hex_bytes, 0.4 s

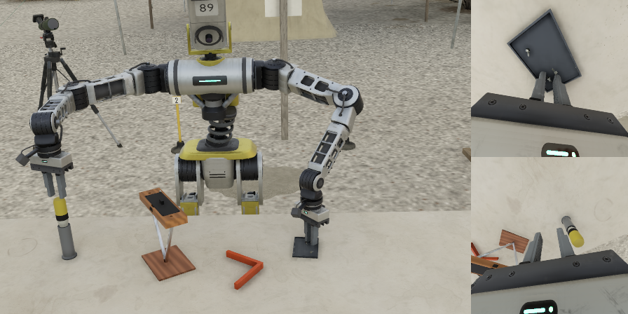R -538 650 1388, 0 100 0, -93 0 38, 30. L 203 907 1506, 0 100 0, -59 0 81, 16. Base. Camera 922, -2 38 93, 100 4 0

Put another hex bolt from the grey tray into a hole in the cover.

800800800800800800BA6800800800800800800E21800800800
